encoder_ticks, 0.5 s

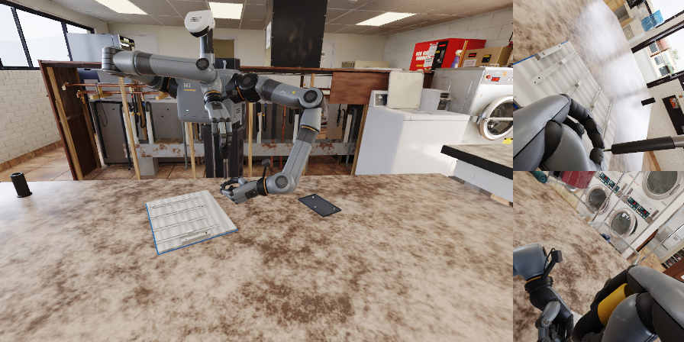R joints 102 23 -77 99 -114 68 -109, 403 217 1023, 3 4 -100, 83 56 5, 27, tips 17 27 123, 26 70 124, 6 70 124, -14 42 56. L joints 39 82 -92 93 6 59 146, 406 217 859, -49 -87 -2, -78 43 45, 0, tips 18 -40 107, 24 -51 108, 6 -44 69, -13 -41 61. Torso joints 637. Base. Camera 1150 526 1245, -90 -23 -38, -26 97 2
3210,2315,1177,3172,752,2816,804,27,17,27,123,26,70,124,6,70,124,-14,42,56,2486,2980,1000,3107,2114,2724,3714,0,18,-40,107,24,-51,108,6,-44,69,-13,-41,61,637,0,0,2048

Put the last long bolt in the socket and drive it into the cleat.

3220,2323,1191,3165,771,2823,785,11,22,60,110,26,53,120,5,53,117,-13,42,56,2486,2980,1000,3108,2114,2723,3713,0,18,-42,106,24,-50,108,6,-44,69,-13,-41,61,637,0,0,2048
